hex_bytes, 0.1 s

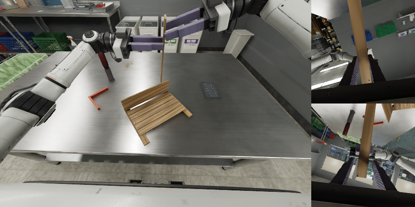R 44 119 424, -94 33 9, -3 18 -98, 56. L 19 164 433, 100 0 -3, 3 -17 98, 30. Base. Head 2 51. Camera 502, 0 78 63, 100 0 0

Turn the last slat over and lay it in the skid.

8098057897E381A7D990280C7F27F38218197FFCF8800800800800800
